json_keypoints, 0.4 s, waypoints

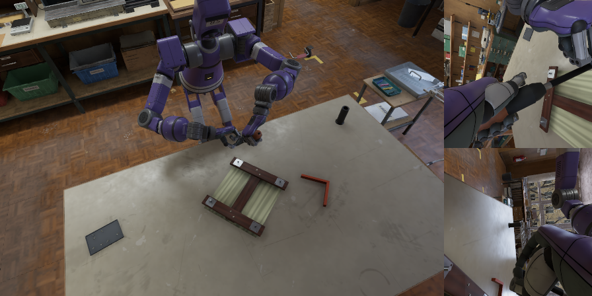R 546 -31 180, 60 47 -65, -48 86 18, 0, tips 19 40 107, 19 52 107, 7 45 64, -10 42 57. L 663 0 278, 59 11 -80, -16 99 1, 0, tips 65 -96 79, 21 -31 74, 6 -27 67, -11 -27 64. Base. Camera 1227 -318 1119, -59 18 -79, 35 93 -5
{"right": {"points": [474.0, -87.1, 258.3, 550.7, -39.4, 178.7, 541.1, -22.3, 182.2], "thumb": [18.5, 39.6, 106.9], "index": [19.2, 52.3, 107.3], "middle": [6.6, 44.9, 64.0], "ring": [-9.8, 42.2, 57.4]}, "left": {"points": [592.8, -13.3, 374.4, 661.5, 9.7, 278.2, 664.8, -10.0, 277.9], "thumb": [64.8, -96.0, 78.8], "index": [21.3, -30.9, 74.4], "middle": [5.7, -26.8, 67.5], "ring": [-10.8, -27.0, 63.9]}, "base": [0.0, 0.0, 0.000]}

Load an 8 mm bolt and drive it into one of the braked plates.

{"right": {"points": [466.0, -71.9, 261.6, 550.4, -43.2, 180.6, 543.2, -24.5, 182.2], "thumb": [17.8, 42.8, 105.3], "index": [20.0, 49.7, 105.6], "middle": [6.6, 45.0, 64.0], "ring": [-9.8, 42.1, 56.7]}, "left": {"points": [595.9, -24.4, 375.4, 656.6, 16.6, 279.8, 662.6, -2.4, 277.6], "thumb": [64.3, -96.3, 79.8], "index": [21.0, -30.9, 69.5], "middle": [5.7, -28.9, 60.6], "ring": [-10.8, -30.0, 56.9]}, "base": [0.0, -0.1, 0.000]}
